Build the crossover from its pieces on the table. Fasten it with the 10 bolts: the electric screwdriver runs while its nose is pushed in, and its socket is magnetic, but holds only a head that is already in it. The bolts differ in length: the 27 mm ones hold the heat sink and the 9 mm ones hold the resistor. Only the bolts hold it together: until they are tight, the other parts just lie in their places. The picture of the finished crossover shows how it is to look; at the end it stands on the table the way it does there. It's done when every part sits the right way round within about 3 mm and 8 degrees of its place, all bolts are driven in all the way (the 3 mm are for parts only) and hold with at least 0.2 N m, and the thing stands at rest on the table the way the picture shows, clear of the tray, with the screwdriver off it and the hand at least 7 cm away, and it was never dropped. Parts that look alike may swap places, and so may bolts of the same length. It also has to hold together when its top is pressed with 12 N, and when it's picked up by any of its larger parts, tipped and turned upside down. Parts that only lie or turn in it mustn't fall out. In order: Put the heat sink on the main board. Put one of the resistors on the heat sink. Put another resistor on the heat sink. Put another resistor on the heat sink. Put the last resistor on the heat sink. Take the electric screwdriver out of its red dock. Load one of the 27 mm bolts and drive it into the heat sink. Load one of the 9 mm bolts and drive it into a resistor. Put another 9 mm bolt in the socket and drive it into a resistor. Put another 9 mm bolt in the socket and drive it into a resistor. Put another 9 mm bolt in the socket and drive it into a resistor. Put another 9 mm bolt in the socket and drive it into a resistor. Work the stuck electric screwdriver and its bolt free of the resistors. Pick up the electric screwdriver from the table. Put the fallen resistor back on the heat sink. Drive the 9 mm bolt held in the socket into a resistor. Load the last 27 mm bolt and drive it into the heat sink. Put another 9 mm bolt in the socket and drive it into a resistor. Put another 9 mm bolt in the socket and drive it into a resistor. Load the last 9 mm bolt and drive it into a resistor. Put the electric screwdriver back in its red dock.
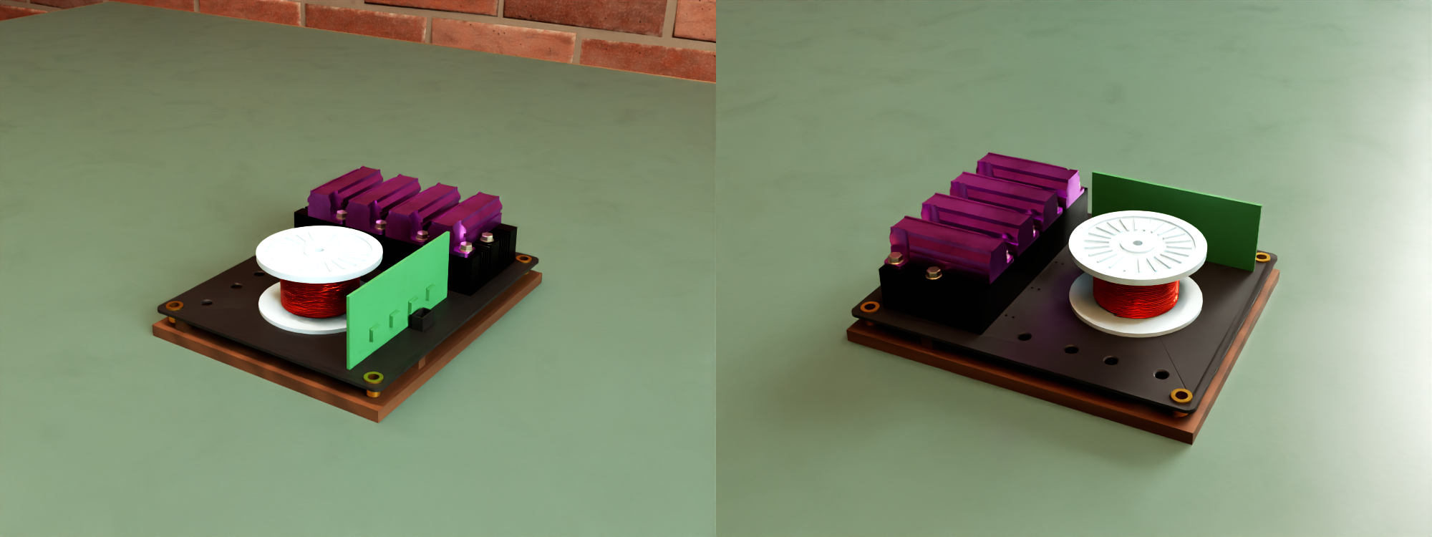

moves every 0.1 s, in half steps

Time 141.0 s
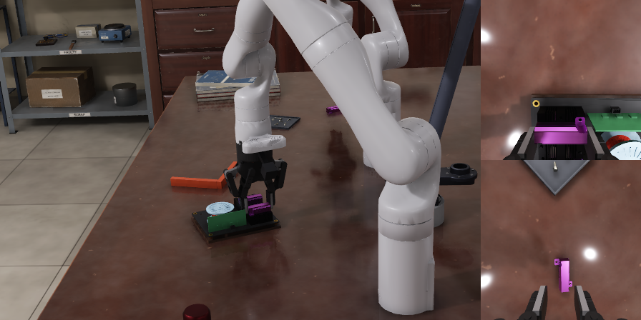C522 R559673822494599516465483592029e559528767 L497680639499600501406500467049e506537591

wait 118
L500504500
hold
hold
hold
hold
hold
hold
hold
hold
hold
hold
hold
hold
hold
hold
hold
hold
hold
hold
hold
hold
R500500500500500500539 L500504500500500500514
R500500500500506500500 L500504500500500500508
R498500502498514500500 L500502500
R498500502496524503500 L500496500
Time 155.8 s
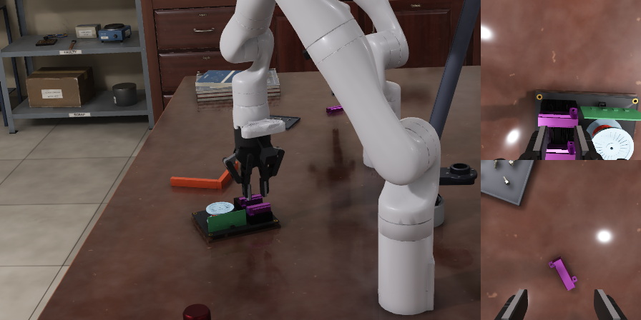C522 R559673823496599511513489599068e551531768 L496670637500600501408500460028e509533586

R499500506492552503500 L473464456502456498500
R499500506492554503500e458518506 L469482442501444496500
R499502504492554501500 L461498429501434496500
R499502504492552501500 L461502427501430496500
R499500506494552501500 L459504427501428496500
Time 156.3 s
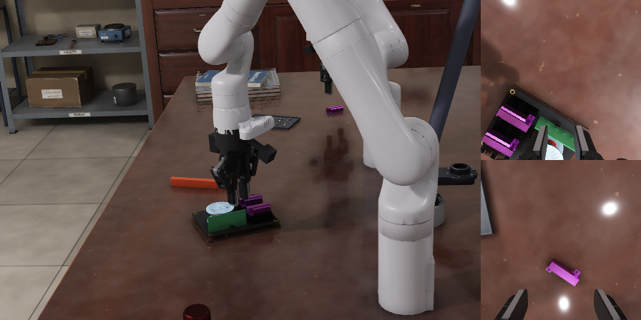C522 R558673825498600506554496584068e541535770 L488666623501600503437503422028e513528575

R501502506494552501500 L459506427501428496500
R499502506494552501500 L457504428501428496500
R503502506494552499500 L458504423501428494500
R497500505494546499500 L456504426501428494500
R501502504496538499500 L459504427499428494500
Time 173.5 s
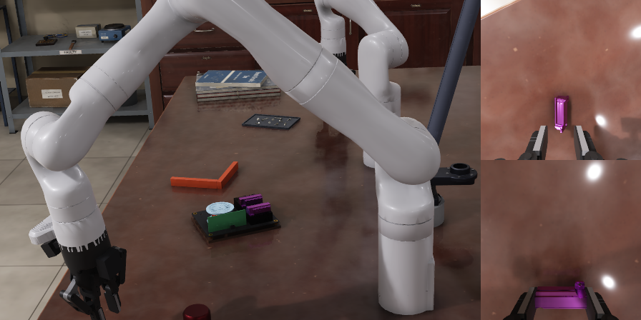C522 R558683827500600500592500538049e530547779 L434673529509598515556483581029e482549551

R471460468500482498500
R454468450500470498500
R440476436500460500500
R430486424500454500500
R427490418500452498500
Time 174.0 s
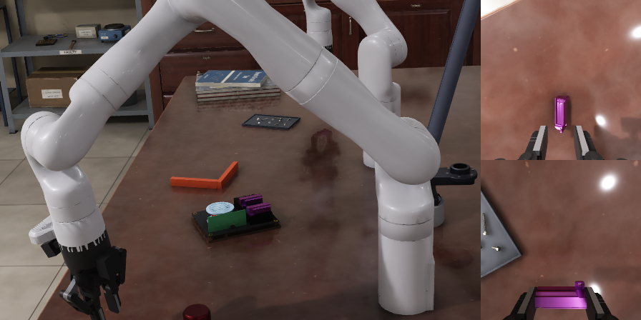C522 R545675813500600500578500563049e529537763 L434673529509598515556483581029e482549551

R427492416500452498500
R429496416498452500500e491476430
R433496417498452500500
R435494419498452500500
R435494419500452500500
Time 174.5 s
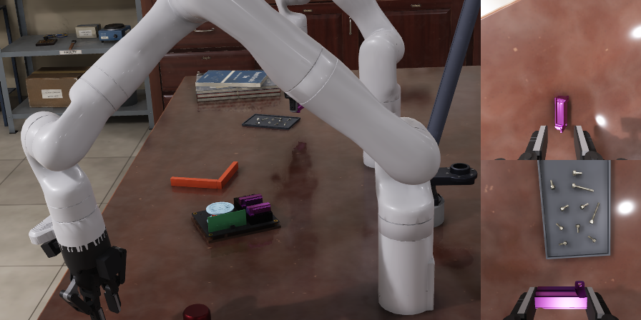C522 R527674791501600500543500590049e528530745 L434673529509598515556483581029e482549551

R436494413500450500500
R438494412500450500500
R442496414500452500500
R446494413500452500500
R450492409498452500500e510488444
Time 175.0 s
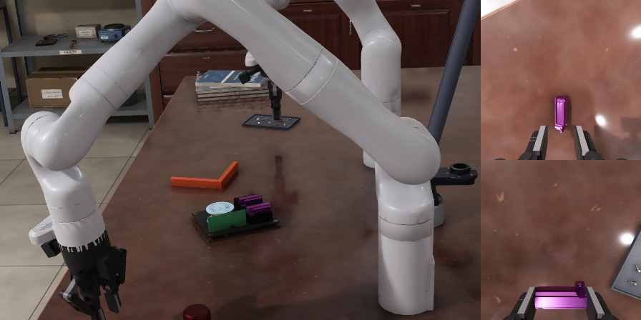C522 R512673768501600500500500600049e529526730 L434673529509598515556483581029e482549551

R452490408498452502500
R455492406498452500500
R461492405500450500500
R463490404500450500500
R467492404500452500500
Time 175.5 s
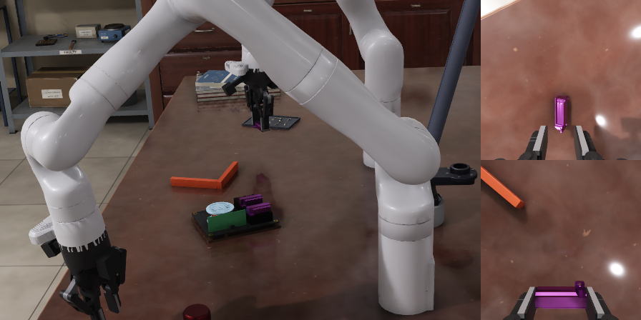C522 R502670746501600500461500592049e533524718 L434673529509598515556483581029e482549551

R471492401498452500500
R477494400498452500500
R479494402498450502500e514498461
R483494401500450500500
R485492401500452500500
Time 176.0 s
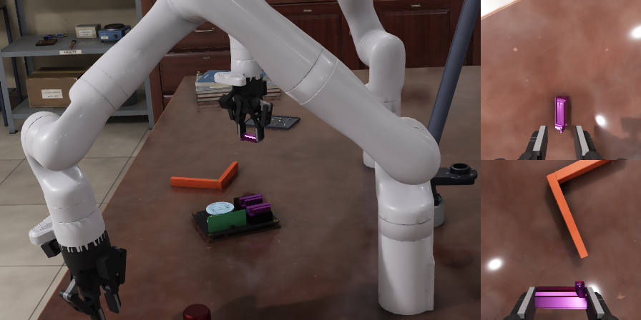C522 R495669721500600500425500566049e537523707 L434673529509598515556483581029e482549551

R489492399500452500500
R490494394498452500500
R494494394498452500500
R494492394498452500500
R494492394500450500500
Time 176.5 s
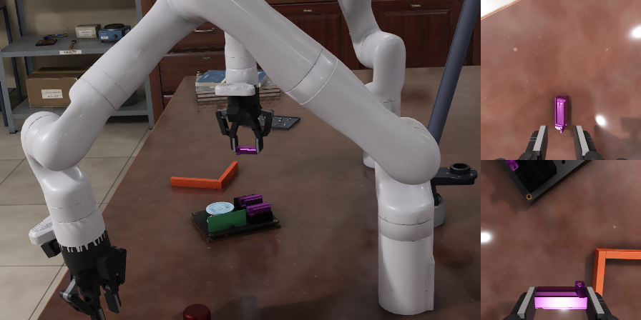C522 R492667691500600500403500523049e539524699 L434673529510598515556483581029e482549551

R496494393500450500500
R498498395500452500500
R498500395498454500500e491516457
R498506405498458500500
R500514421500464500500
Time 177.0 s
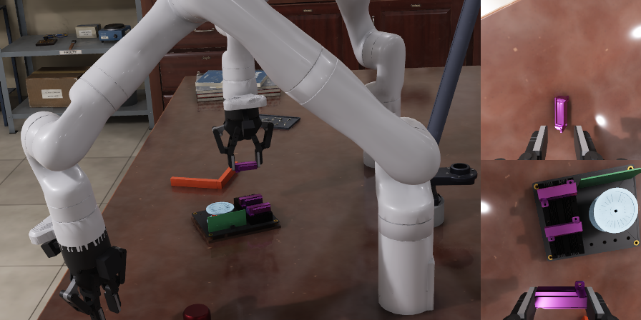C522 R492666664500600500402500480049e537527689 L434673529509598515556483581029e482549551

R500524445500474500500
R501530465498484500500
R500530484
R499524496
R498514500500500500500
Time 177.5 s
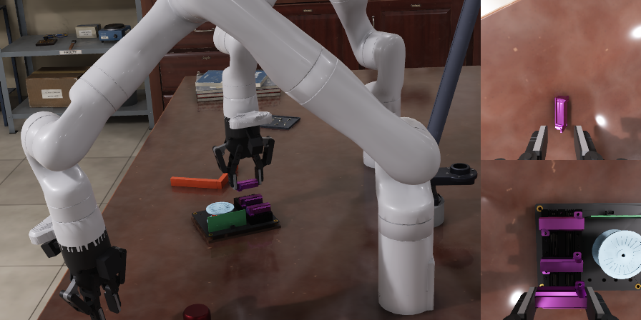C522 R492673656500600500405500467049e532531683 L434673529509598515556483581029e482549551

hold
hold
R500500502
hold
hold
hold
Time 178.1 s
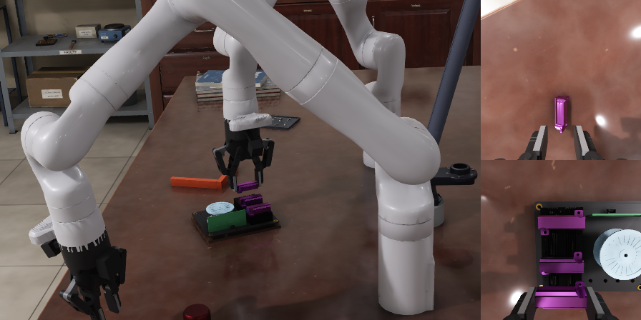C522 R491674656500600500406500467049e532532683 L434673529509598515556483581029e482549551

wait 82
R500502500
R498504498
R500510498
R500512498
R502516500500498500500
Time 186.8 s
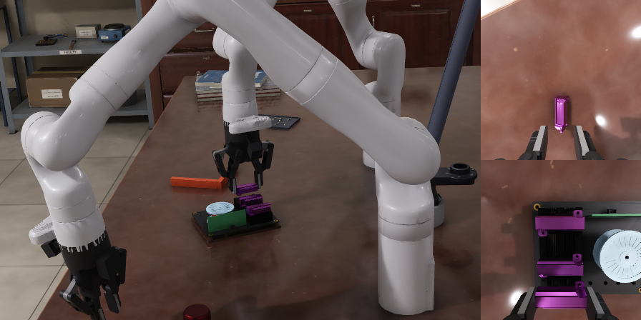C522 R491675656500600500406500467049e531533682 L434673529509598515556483581029e482549551

R500518498
R500518500
R500514500498500500500
R500508500
R498506500
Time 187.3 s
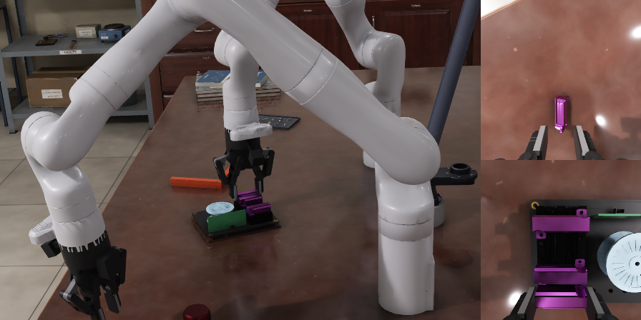C522 R491679655500600499406500466049e528534681 L434673529509598515556483581029e482549551

R498504500
hold
R498504500
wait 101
R498504500500500502515
R498504500500500502508
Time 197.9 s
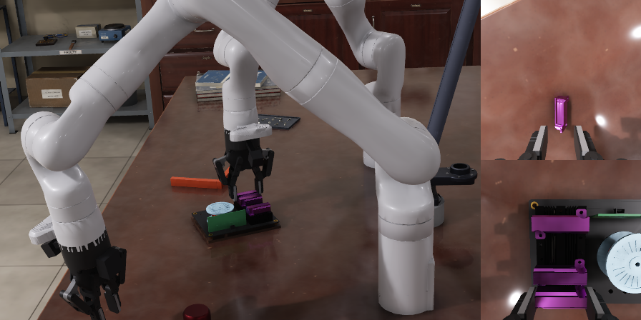C522 R491679655500600500406500466049e528535681 L434673529509598515556483581029e482549551

hold
hold
R500500500
hold
R500498500
R500492500
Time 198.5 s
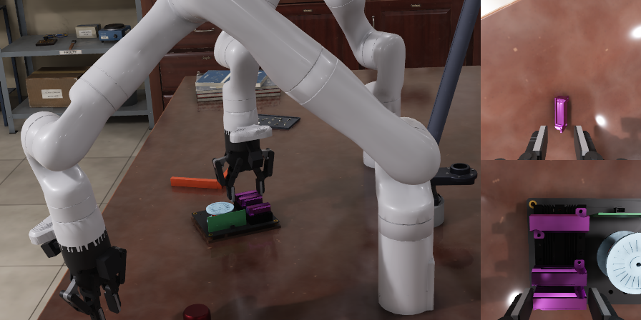C522 R491680655500600500406500466057e528535681 L434673529509598515556483581029e482549551

R500482500
R500464498
R497446492498502498509
R491426481491506497500
R483416470485508496500
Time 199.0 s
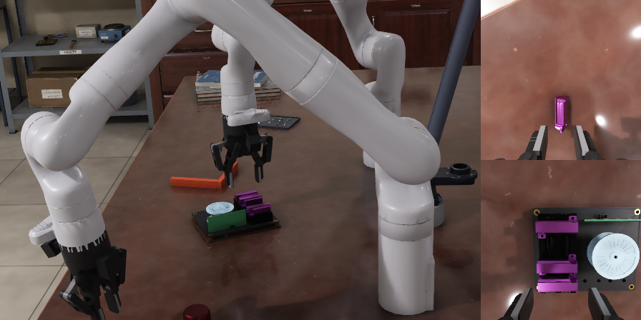C522 R490669654500600497405499468058e533530686 L434673529509598515556483581028e482549551

R473412456479512493500e516480540
R468414446474516490500
R464414439470520488500
R463416433468520489500
R463418431466520487500
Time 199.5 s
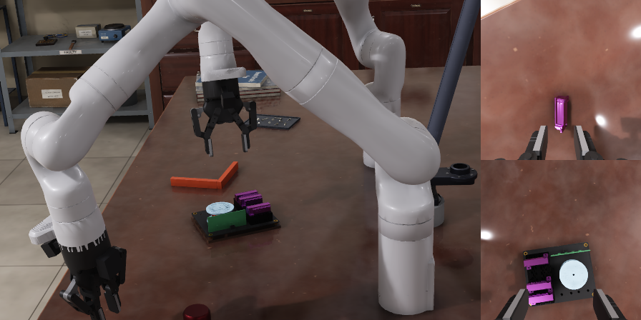C522 R483646640505596474402500482066e535526696 L434673529509598515556483581029e482549551

R464422435467518485500
R467430442470516486500
R472442450474514488500
R478458463480510491500
R486474478489506494500
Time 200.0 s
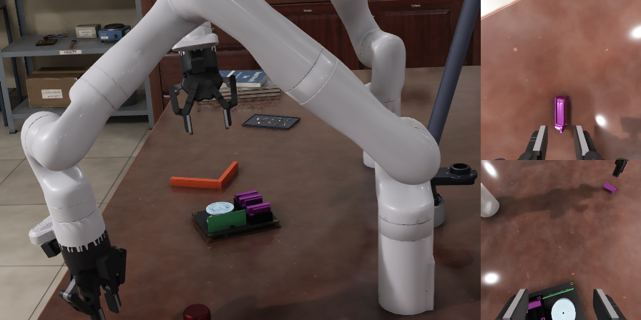C522 R475630627509587452400507494066e530527700 L434673529509598515556483581029e482549551

R494488489
R497496496498500498500
R500502500
hold
hold
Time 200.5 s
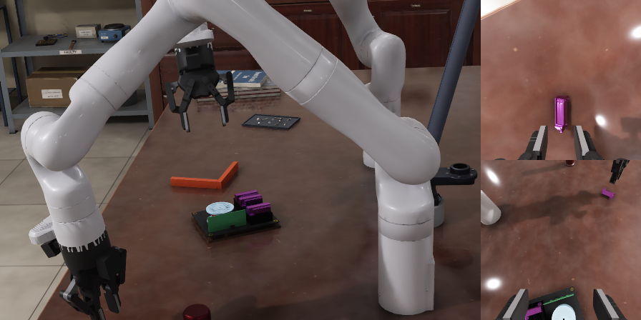C522 R474628625510586449401509495066e529528700 L434673529509598515556483581029e482549551

hold
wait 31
L502506502
L502514502
L505528503
L505538503
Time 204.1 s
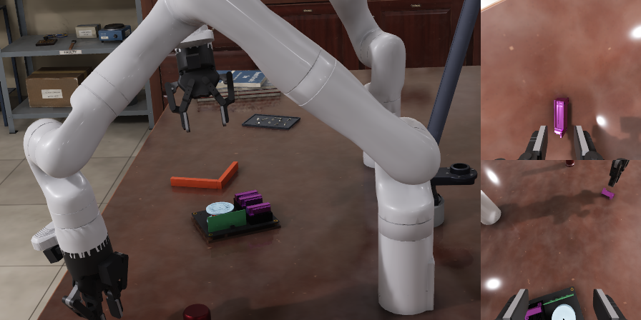C522 R474628625510586449401509495066e529528700 L434677530510598515556482581028e481550551

L505544505498500500500
L505544507
L503538508
L503530504
L500518502
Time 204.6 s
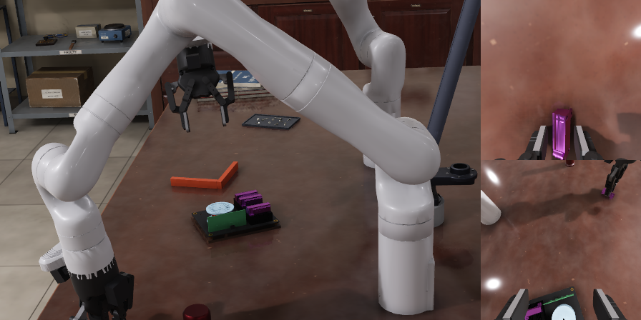C522 R474628625510586449401509495066e529528700 L435686531509599514556483581028e477554551

L502512502
L502506502
hold
hold
L500502502500500500471
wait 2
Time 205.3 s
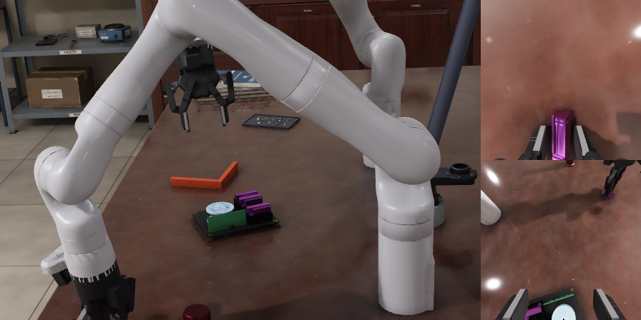C522 R474628625510586449401509495066e529528700 L435687531509599514556484581028e477555551

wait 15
L500502498
hold
hold
hold
hold
hold
hold
hold
hold
hold
hold
hold
L500498498
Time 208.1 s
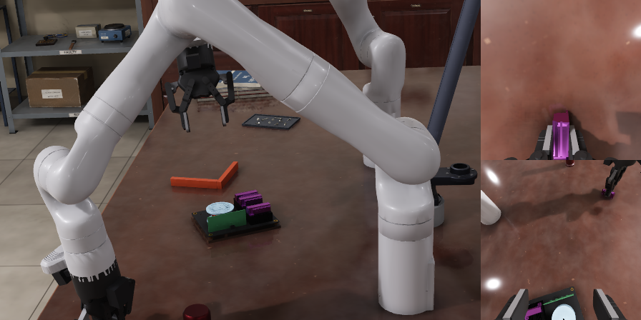C522 R474628625510586449401509495066e529528700 L435687532509599514556483581014e477555551

R498500500 L500492498
L500478498
L500462500
L501454504502504502500
L503452510504508501500
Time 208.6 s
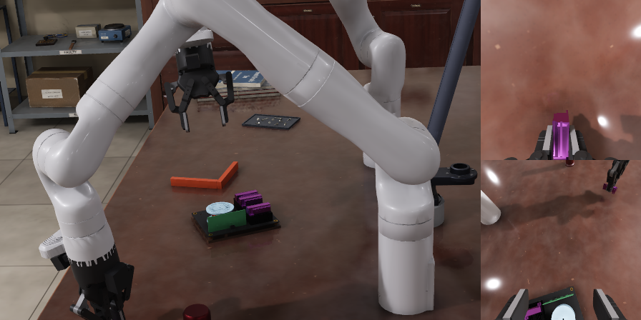C522 R474628625510586449401509495066e529528700 L436679532509599515558483580014e480551552

L511458517507514503500
L514464526511522504500
L517474534513528506500
L520478539515530508500
L520480541516530510500
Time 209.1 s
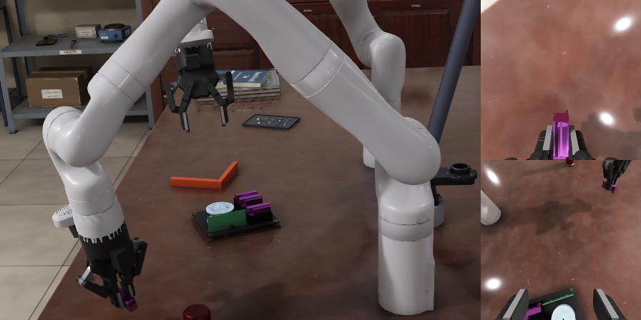C522 R474628625510586449401509495066e529528700 L440671540507597523575479563014e487544550

L520482541516530510500
L521482543516532512500
L520482541514532512500
L518482540514530514500
L519484544516530514500
